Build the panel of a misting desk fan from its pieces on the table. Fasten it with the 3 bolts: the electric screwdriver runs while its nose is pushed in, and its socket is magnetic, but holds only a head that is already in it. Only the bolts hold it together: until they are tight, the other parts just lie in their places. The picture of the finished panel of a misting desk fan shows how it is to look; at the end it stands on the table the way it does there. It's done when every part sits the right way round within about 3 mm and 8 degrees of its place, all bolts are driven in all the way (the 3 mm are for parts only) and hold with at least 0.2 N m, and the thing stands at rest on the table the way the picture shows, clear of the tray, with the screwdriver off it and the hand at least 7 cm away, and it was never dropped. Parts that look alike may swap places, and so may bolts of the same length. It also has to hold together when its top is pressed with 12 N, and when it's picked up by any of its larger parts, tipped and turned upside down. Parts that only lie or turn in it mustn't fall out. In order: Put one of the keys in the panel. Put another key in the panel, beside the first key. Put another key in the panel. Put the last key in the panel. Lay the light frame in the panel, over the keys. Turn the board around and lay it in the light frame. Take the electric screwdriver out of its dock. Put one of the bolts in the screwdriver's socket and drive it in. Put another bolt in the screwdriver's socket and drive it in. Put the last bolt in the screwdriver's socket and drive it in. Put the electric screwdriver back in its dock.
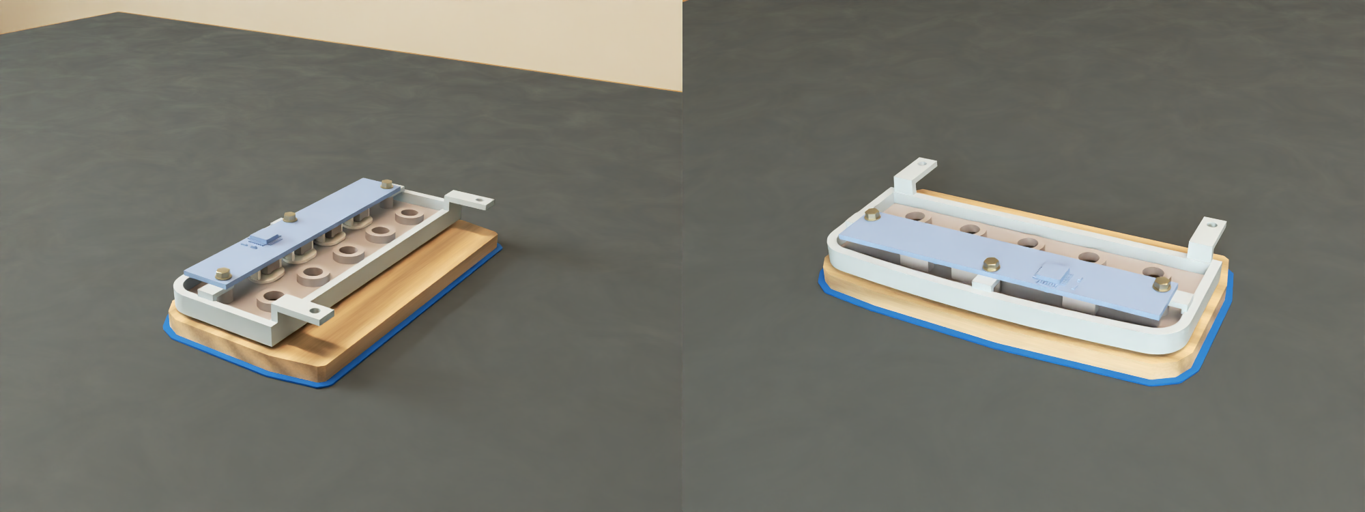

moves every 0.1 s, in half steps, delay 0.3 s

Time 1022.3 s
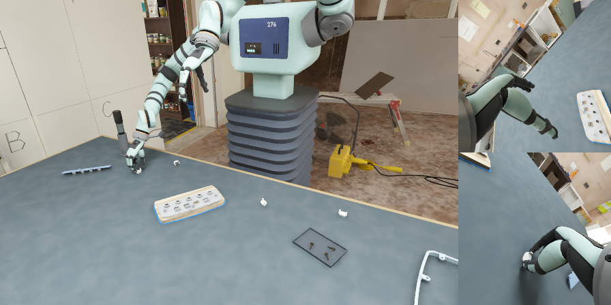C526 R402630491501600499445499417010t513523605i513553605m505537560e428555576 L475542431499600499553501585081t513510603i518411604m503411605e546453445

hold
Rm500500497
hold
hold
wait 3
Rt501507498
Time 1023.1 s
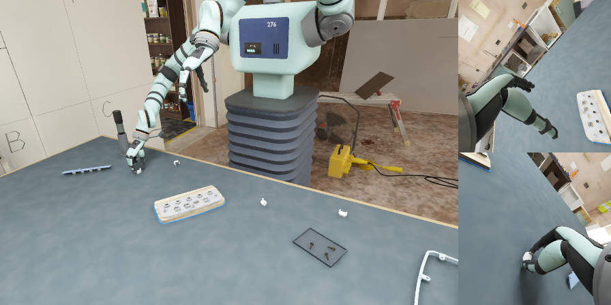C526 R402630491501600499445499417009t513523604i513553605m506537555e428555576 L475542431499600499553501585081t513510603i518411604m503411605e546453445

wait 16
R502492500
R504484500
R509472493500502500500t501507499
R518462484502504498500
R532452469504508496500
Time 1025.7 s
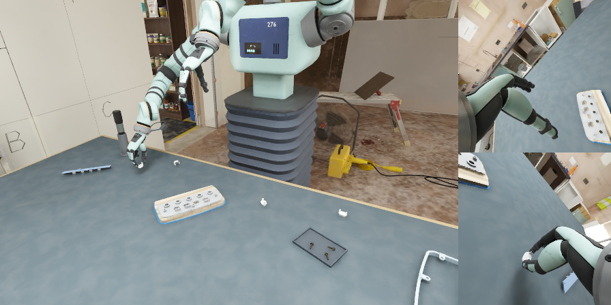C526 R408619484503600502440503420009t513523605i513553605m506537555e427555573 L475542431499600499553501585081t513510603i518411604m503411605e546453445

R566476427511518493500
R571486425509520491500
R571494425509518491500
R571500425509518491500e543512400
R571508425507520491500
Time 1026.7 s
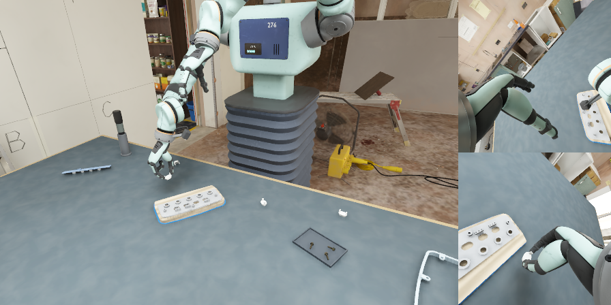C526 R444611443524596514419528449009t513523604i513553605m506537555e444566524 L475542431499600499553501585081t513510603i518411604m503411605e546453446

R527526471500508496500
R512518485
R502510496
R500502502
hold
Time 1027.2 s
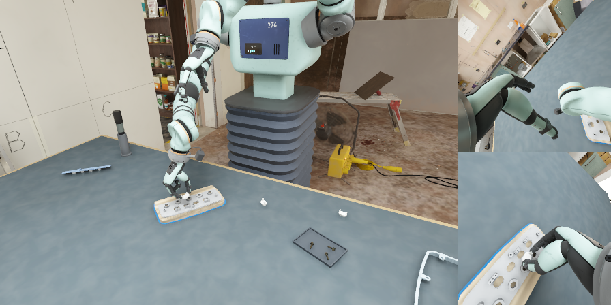C526 R458620429533593515415536461009t513524604i513553605m506537555e458562506 L475542430499600499553501585081t513510603i518411604m503411605e546453446

hold
hold
hold
Rt500507498
hold
hold
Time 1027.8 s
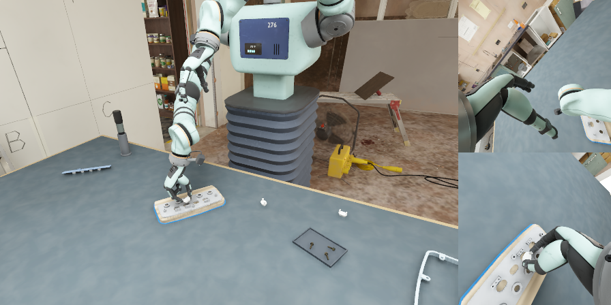C526 R458622428533593515415536461009t513524604i513553605m506537555e458561505 L475542431499600499553501585081t513510603i518411604m503411605e546453446

hold
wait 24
R500504502
R496514502498498502500
R498514502
R500508502500498500500
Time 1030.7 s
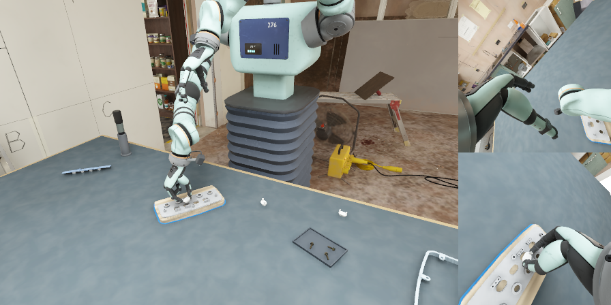C526 R458622428533593515415536461009t513524604i513553605m506537555e458561505 L475542431499600499553501585081t513510603i518411604m503411605e546453446

R500502502
R500500500
R500500500
R498498502
R498498502498500504500
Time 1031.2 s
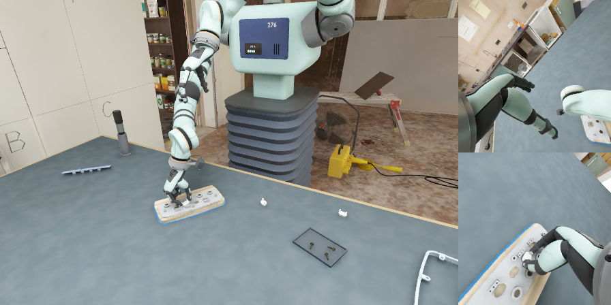C526 R457625428532593515416536460009t513524604i513553605m506537555e459561505 L475542431499600499553501585081t513510603i518411604m503411605e546453446

R500498502495500508500
R502498502495500511500i500495499
R504498502492500517500
R506498503490500521500
R508500505490500521500e501506508
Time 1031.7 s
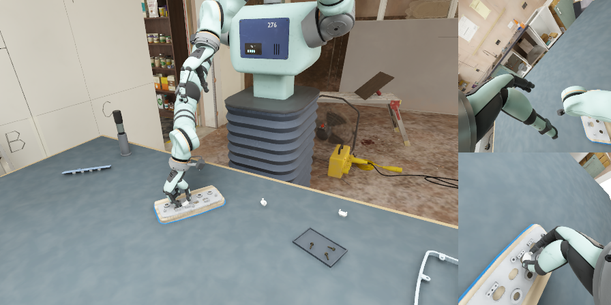C526 R457626428530595513415533459009t513523604i513552605m506537555e459561505 L475542431499600499553501585081t513510603i518411604m503411605e546453446

R506500505492500517500
R504500504493500513500
R502500504495500510500
hold
hold
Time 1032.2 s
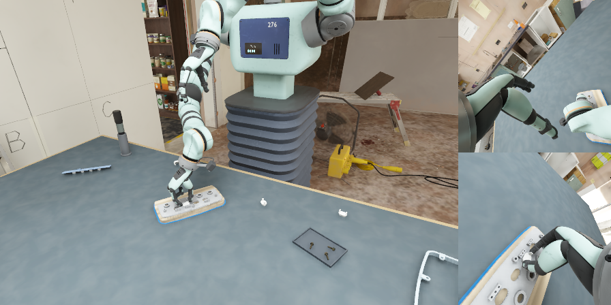C526 R458626428513599505411514457009t513523604i513553605m506537555e459564508 L475542431499600499553501585081t513510603i518411604m503411605e546453446

hold
hold
hold
hold
hold
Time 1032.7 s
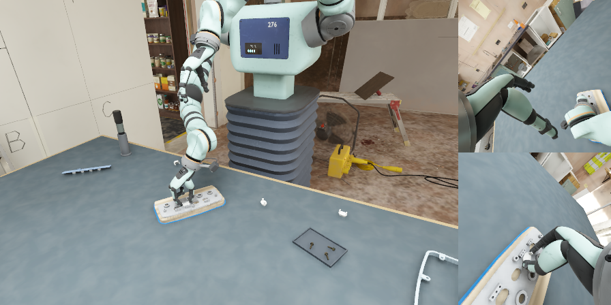C526 R458626428509600503410509457009t513523604i513552605m506537555e460564509 L475542431499600499553501585081t513510603i518411604m503411605e546453446

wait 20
Rt500508499
hold
hold
Rt500508498
hold
hold
hold
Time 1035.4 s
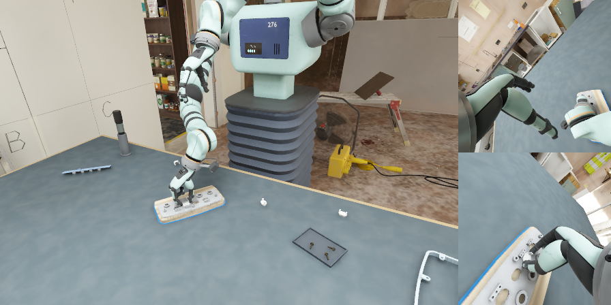C526 R458626428509600503410509457010t513522605i513552605m506537555e460564509 L475542431499600499553501585081t513510603i518411604m503411605e546453446

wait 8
Ri501495499
hold
hold
hold
Rt501508498
hold
hold
hold
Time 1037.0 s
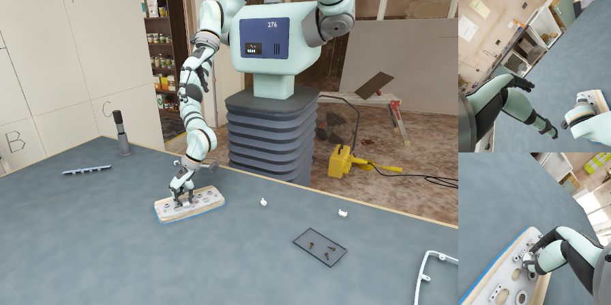C526 R458626428509600503410509457009t513523604i513552606m506537555e460564509 L475542431499600499553501585081t513510603i518411604m503411605e546453446

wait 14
Rt500504499i500497499
Rt500501500i500499500
Rt500499500i500501500
Rt500499500i500502500
Rt500498500i500503500
Rt500498500i500504500
Rt500498500i500504500
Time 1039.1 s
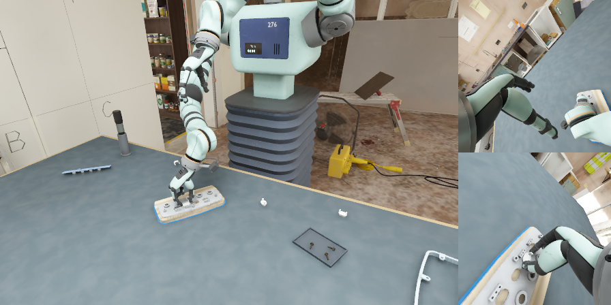C526 R458626428509600503410510457011t513521605i513553606m506537555e460564509 L475542431499600499553501585081t513510603i518411604m503411605e546453446

Ri500504500
hold
R502494502t501502500
R500486502502500498500i500501500m500500503
R500476502t500502500m500500505
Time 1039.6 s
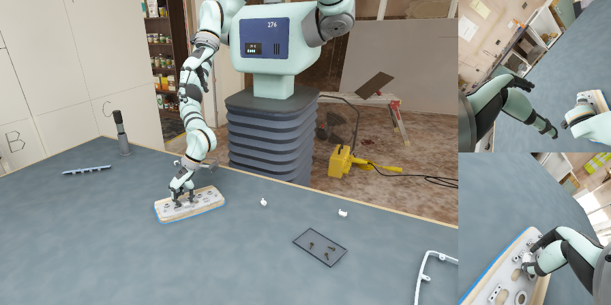C526 R458626428509600503410510457016t512518605i513556605m506537555e460564509 L475542431499600499553501585081t513510603i518411604m503411605e546453446

R498470504504496500500t499500500i500501500m500500505
R497470510512486499500t500499500m500500504
R494474519523476496500t500497500i500502500m500500503
R491482529531466493500t500498500
R488484535537456492500t500498500i499502500
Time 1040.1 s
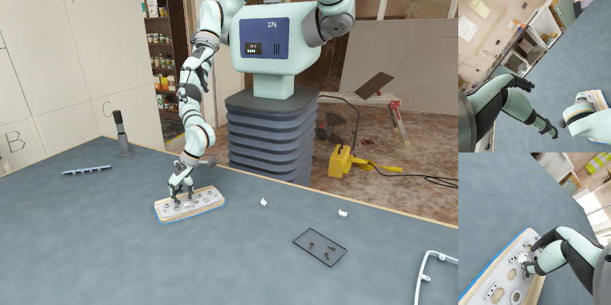C526 R457623429510599506411511456015t513520605i513559605m506537559e459564509 L475542431499600499553501585081t513510603i518411604m503411605e546453446

R488480539542450488500
R487476541542446486500t500499500i500501500
R487474543538444484500
R487478545536444482500e472486501
R489486545532442479500
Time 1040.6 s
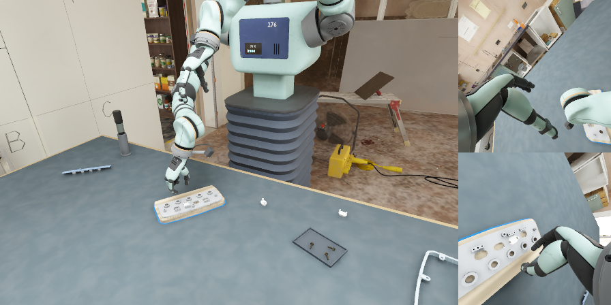C526 R455618437508592538432533434019t512517605i513561605m506537562e453562510 L475542431499600499553501585081t513510603i518411604m503411605e546453446

R489494545529442477500
R489496545527442477500
R491498547525440475500
R489498549521440472500
R489498547517440470500
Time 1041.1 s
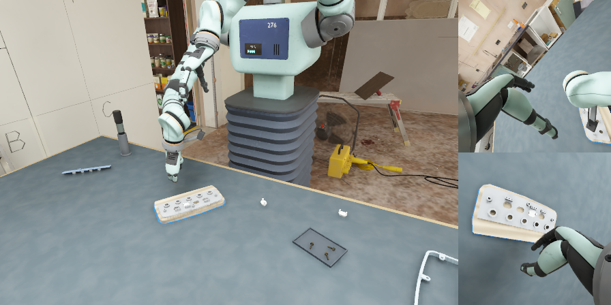C526 R451614450493575566482564425020t512517605i513562605m506537562e446560512 L475542431499600499553501585081t513510603i518411604m503411605e546453446

R489500547516442468500
R489500549512442467500
R489498549508440467500
R489496549506440466500
R487494549502442464500
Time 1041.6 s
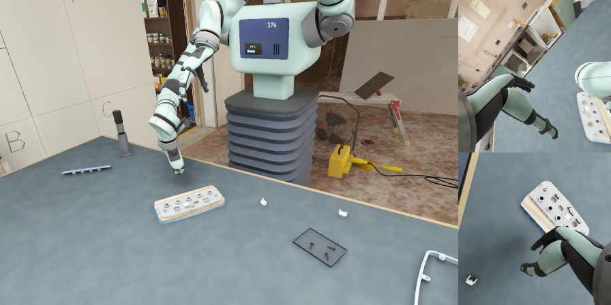C526 R448614463473568568541573445020t512517605i513562605m506537562e442561518 L475542431499600499553501585081t513510603i518411604m503411605e546453446

R487496549500444462500e490508537
R487500549498444464500
R487506549494444463500
R487516549490444463500
R485524549488446462500
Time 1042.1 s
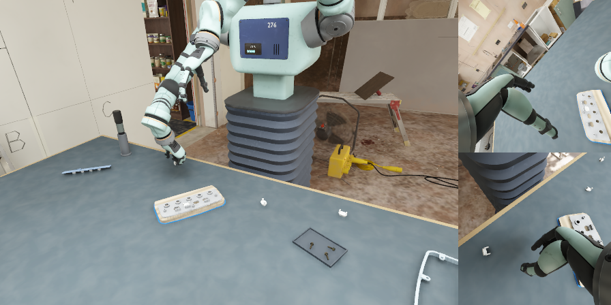C526 R444613476462578550584552483020t512517605i513562605m506537562e437563528 L475542431499600499553501585081t513510603i518411604m503411605e546453446

R484528551486446462500e497510544
R484526551482446462500
R483518546480450462500
R485512541482456466500e488496535
R490514533487464474500
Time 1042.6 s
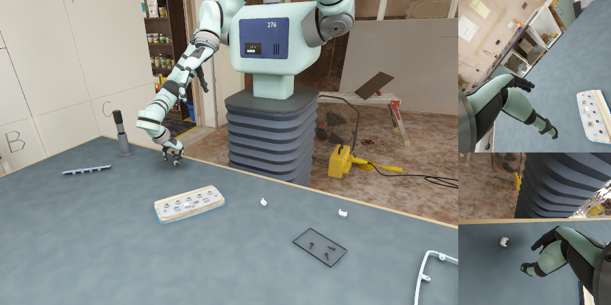C526 R440619489474594522594519529020t512517605i513562605m506537562e436566541 L475542431499600499553501585081t513510603i518411604m503411605e546453446

R496514522492476483500
R499512510495488491500
R500508504
R502502502500498500500
hold
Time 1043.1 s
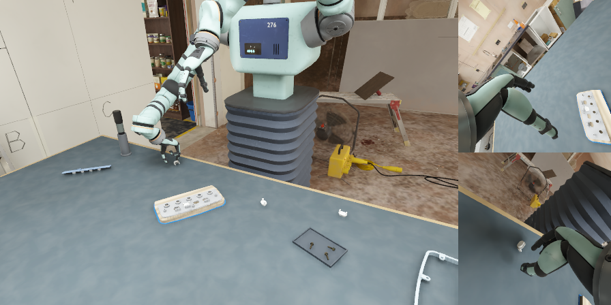C526 R436625499498600502580501560020t512517605i513562605m506537562e435567550 L475542431499600499553501585081t513510603i518411604m503411605e546453446

R502498500
hold
hold
hold
hold
hold
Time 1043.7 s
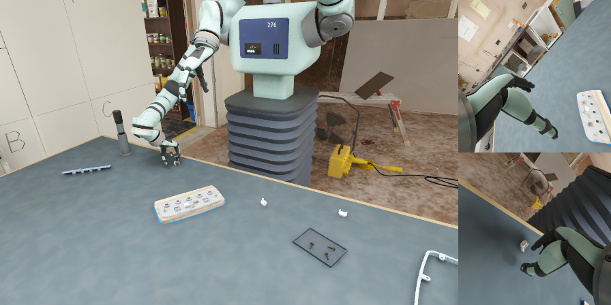C526 R436626499499600501578500562020t512517605i513562605m506537562e436568550 L475542431499600499553501585081t513510603i518411604m503411605e546453446

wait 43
R502498500
R504502502
R504506502500502500500
R504508504
R499506506
R497506510
R495502511500500500500
R493498513
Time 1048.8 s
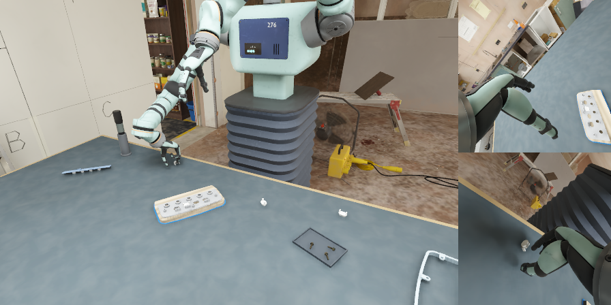C526 R436628500499600501579500562020t512517605i513562605m506537562e437568550 L475542431499600499553501585081t513510603i518411604m503411605e546453446

R493498513
R495496511
R497490512
R500486514
R508482515
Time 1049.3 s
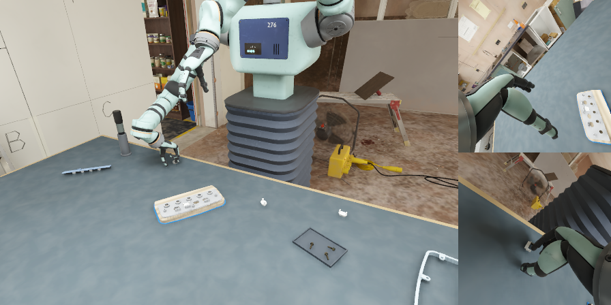C526 R434629503500600501579500562020t512517605i513562605m506537562e437568552 L475542431499600499553501585081t513510603i518411604m503411605e546453446

R514480516
R514482516
R513486513
R509492509
hold
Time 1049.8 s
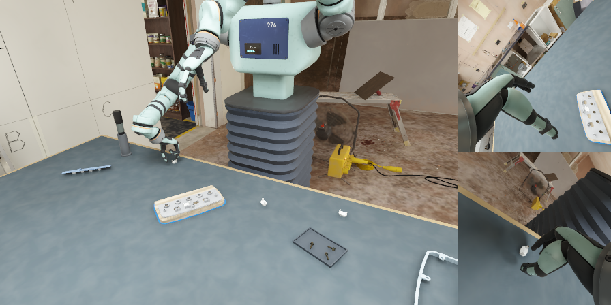C526 R435626507499600501579500562020t512517605i513562605m506537562e435567557 L475542431499600499553501585081t513510603i518411604m503411605e546453446

hold
hold
R502496500
hold
hold
hold
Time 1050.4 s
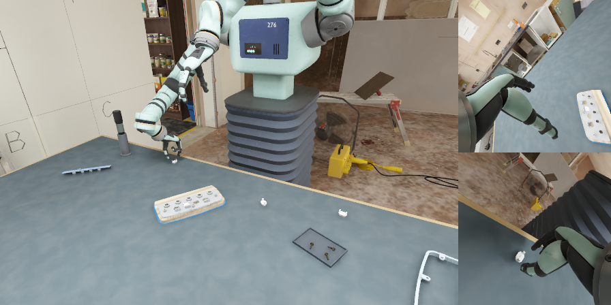C526 R436625508499600501579500562020t512517605i513562605m506537562e434566559 L475542431499600499553501585081t513510603i518411604m503411605e546453446

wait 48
R502500502
R502504502
R500510504t500501500i500499500
R499516508
R499518508e520514500
R499512506
R501506506
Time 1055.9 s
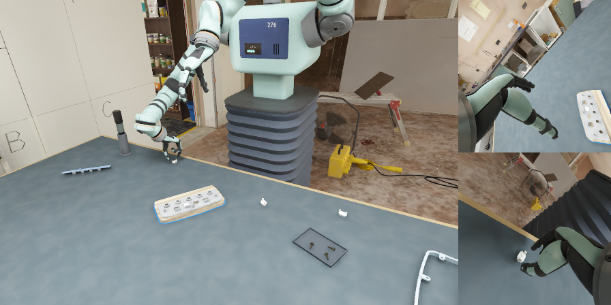C526 R436626509500600501579499562020t512517605i513562605m506537562e435567559 L475542431499600499553501585081t513510603i518411604m503411605e546453446

hold
hold
hold
hold
hold
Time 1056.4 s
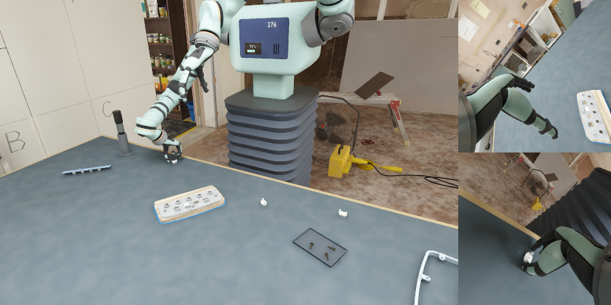C526 R436630510500600501579500562019t513518605i513561605m506537562e438569560 L475542431499600499553501585081t513510603i518411604m503411605e546453446

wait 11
Rt500505500i500495500
hold
Rt500505500i500495500
Rt500505500i500495500
Rt500504500i500495500
Rt500501499i500497499
Rt501505498i501494498m500500499
Rt501506498i501494498m500500497
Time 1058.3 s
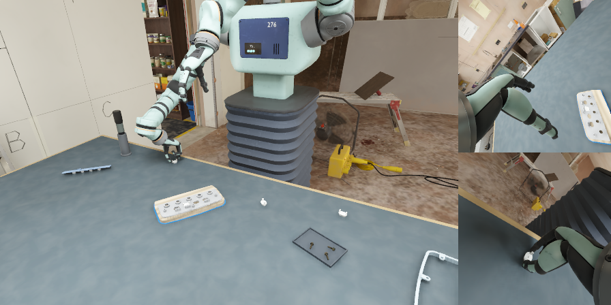C526 R436630510500600501579500562011t513523605i513556606m506537562e438569560 L475542431499600499553501585081t513510603i518411604m503411605e546453446

Rt501508498i501494498
Rm500500497
Rt500507499m500500497
hold
Rm500500497
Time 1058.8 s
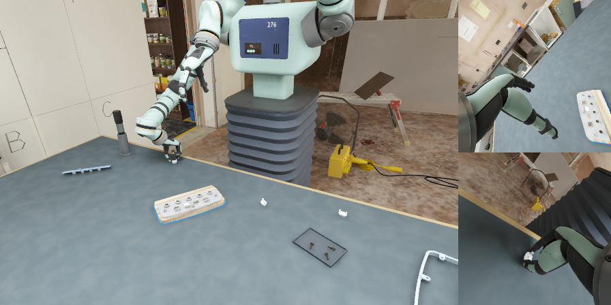C526 R436630510500600501579500562009t513524604i513554605m506537559e438569560 L475542431499600499553501585081t513510603i518411604m503411605e546453446

hold
Rm500500498
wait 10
Rt501507498
hold
hold
hold
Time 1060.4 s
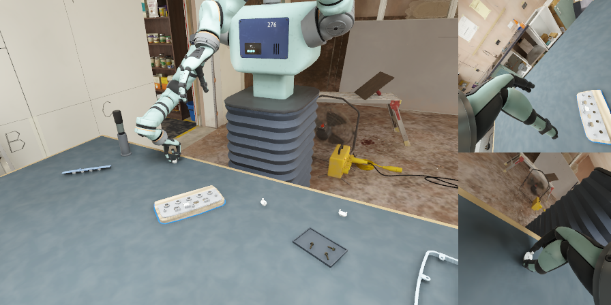C526 R436630510500600501579500562009t513524604i513554605m506537554e438569560 L475542431499600499553501585081t513510603i518411604m503411605e546453446

hold
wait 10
R502492500
R504486500
R504478498498502500500
R503470492498508500500
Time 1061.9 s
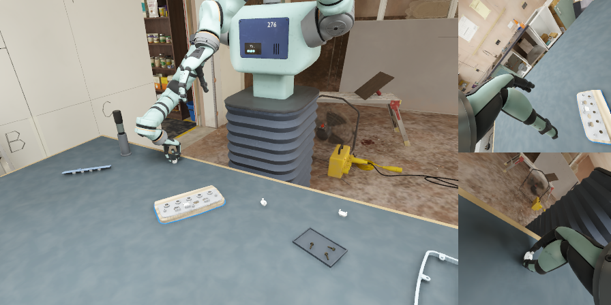C526 R436630510500600501579500562009t513524604i513554605m506537554e438569560 L475542431499600499553501585081t513510603i518411604m503411605e546453446

R504470486500518502500
R504472478500526502500
R507474473498530502500
R507476471498532504500
R509478471498536504500e508508497
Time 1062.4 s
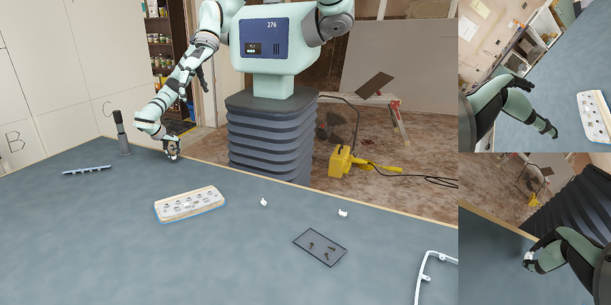C526 R436624508499600501584501554009t513524604i513554605m506537554e435567561 L475542431499600499553501585081t513510603i518411604m503411605e546453446

R509480471498536504500
R509480471498534504500
R509480469498534504500
R509480469500536504500
R509480471500536504500
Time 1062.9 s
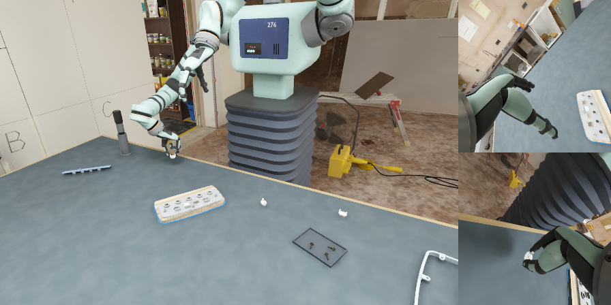C526 R438618499495600500597505524009t513524604i513554605m506537554e436567560 L475542431499600499553501585081t513510603i518411604m503411605e546453446

R509480471500534504500
R509480471500534504500e513510493
R509480471500536504500
R509480469500536504500
R509482469500534504500
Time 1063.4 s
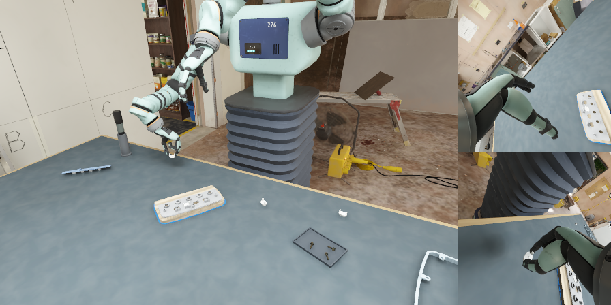C526 R439614491492600502599509490009t513524604i513554605m506537554e437568559 L475542431499600499553501585081t513510603i518411604m503411605e546453446

R509482471500534504500
R507486471502534504500
R507492471502534504500
R509494469502536504500e520514484
R511496469502536504500
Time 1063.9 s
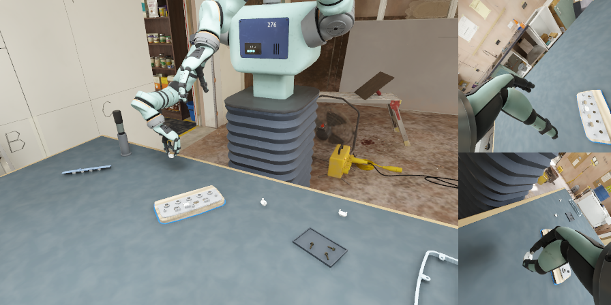C526 R441609482489599506590512458009t513524604i513554605m506537554e439570557 L475542431499600499553501585081t513510603i518411604m503411605e546453446

R509496469502534504500
R509494469502534504500
R509496469502536504500
R507498471502534504500
R507496469504534504500
